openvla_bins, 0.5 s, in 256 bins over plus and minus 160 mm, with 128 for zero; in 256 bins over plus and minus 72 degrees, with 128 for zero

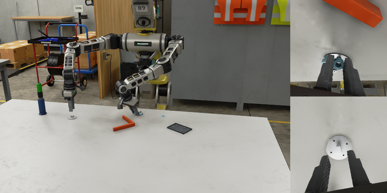R -436 70 1734, 0 94 33, -3 33 -94, 30. L -61 93 1771, 35 70 62, -73 -22 65, 17. Base. Camera 697, -1 -94 -33

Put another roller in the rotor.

128 128 128 128 128 128 69 131 128 130 112 123 143 0 128 128 128
